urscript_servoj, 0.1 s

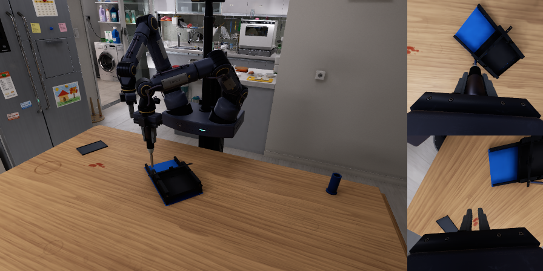R joints -26 16 -28 111 -15 55 54, 401 -234 260, 0 0 -100, 71 71 1, 13. L joints -17 59 24 63 -39 76 46, 549 -35 238, 0 0 -100, 1 100 0, 32. Torso joints 553. Base. Camera 1300 501 723, -83 -32 -46, -37 93 3
servoj([-0.4609, 0.2834, -0.4800, 1.9431, -0.2646, 0.9580, 0.9366]) # right
rq_move(224) # right
servoj([-0.2893, 1.0239, 0.4164, 1.1076, -0.6749, 1.3291, 0.8044]) # left
rq_move(181) # left
set_torso([0.553])
set_base([0.000, 0.000, 0.0000])

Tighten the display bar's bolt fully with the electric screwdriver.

servoj([-0.4603, 0.2834, -0.4799, 1.9435, -0.2638, 0.9578, 0.9354]) # right
servoj([-0.3054, 1.0507, 0.4128, 1.0690, -0.6772, 1.3335, 0.8024]) # left
rq_move(204) # left
